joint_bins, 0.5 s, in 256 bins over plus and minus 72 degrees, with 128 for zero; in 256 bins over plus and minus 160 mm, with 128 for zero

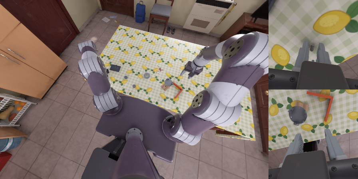R joints 5 27 11 102 0 40 0, 461 -223 293, 1 0 -100, -8 -100 0, 50. L joints 44 58 34 72 1 17 -97, 353 470 28, 1 0 -100, -79 -62 -1, 21. Torso joints 793. Base. Camera -4 21 884, 35 13 -93, 35 -94 0

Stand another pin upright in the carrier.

128 128 128 128 128 128 128 135 128 131 128 125 128 128 128 56 128 128 128 128
